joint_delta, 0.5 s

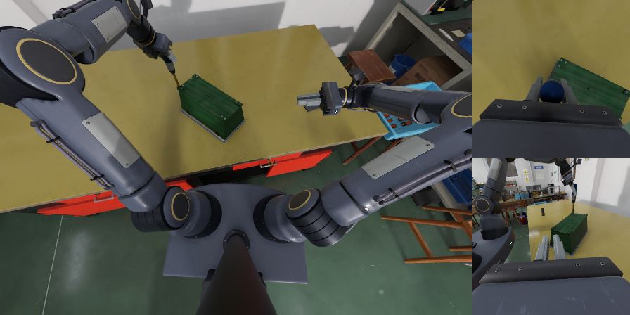R joints 39 34 17 92 45 88 52, 451 -209 1027, 0 99 -15, 100 0 0, 9. L joints 7 30 2 70 -12 53 -21, 631 304 1040, 45 -11 -89, -26 -97 -1, 35. Torso joints 480. Base. Camera 30 2 1469, 39 2 -92, 5 -100 0

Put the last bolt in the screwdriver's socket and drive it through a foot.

R500500500499500500501501 L501503499507499491500465
